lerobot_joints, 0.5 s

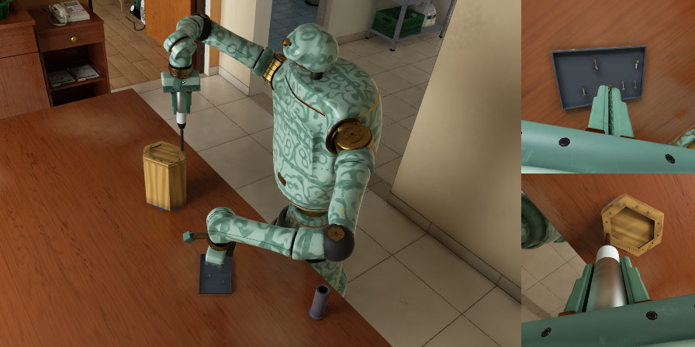R joints 126 35 -93 100 -108 121 -56, 466 -148 362, 0 0 -100, 99 -17 0, 31. L joints 74 53 -77 99 -120 91 -20, 485 237 77, -5 -26 -96, -57 -78 25, 2. Torso joints 281. Base. Camera 835 1080 1133, -38 -69 -62, -90 42 9
{"right_j1.pos": 126.1, "right_j2.pos": 35.0, "right_j3.pos": -93.3, "right_j4.pos": 99.7, "right_j5.pos": -108.3, "right_j6.pos": 121.1, "right_j7.pos": -56.0, "right_grip.pos": 28, "left_j1.pos": 73.9, "left_j2.pos": 52.9, "left_j3.pos": -77.1, "left_j4.pos": 98.8, "left_j5.pos": -120.0, "left_j6.pos": 90.6, "left_j7.pos": -19.5, "left_grip.pos": 2, "t1.pos": 280.9, "forward.pos": 0.0, "left.pos": 0.0, "turn_left.pos": 0.0}

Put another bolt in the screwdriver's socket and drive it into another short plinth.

{"right_j1.pos": 125.5, "right_j2.pos": 34.9, "right_j3.pos": -93.3, "right_j4.pos": 99.8, "right_j5.pos": -108.4, "right_j6.pos": 120.5, "right_j7.pos": -55.6, "right_grip.pos": 0, "left_j1.pos": 71.8, "left_j2.pos": 44.6, "left_j3.pos": -67.6, "left_j4.pos": 87.0, "left_j5.pos": -95.9, "left_j6.pos": 88.0, "left_j7.pos": -52.9, "left_grip.pos": 5, "t1.pos": 280.6, "forward.pos": 0.0, "left.pos": 0.0, "turn_left.pos": 0.0}
